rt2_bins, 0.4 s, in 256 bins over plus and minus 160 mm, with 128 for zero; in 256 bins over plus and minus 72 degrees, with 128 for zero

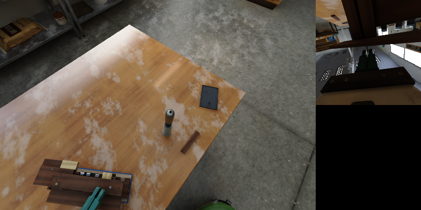R 548 345 191, 64 -76 -10, 77 64 1, 6. Base. Head -24 62. Camera 501 169 718, 43 -19 -88, -41 -91 0

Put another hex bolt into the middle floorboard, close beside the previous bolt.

0 128 128 126 128 128 128 255 128 128 128 128 128
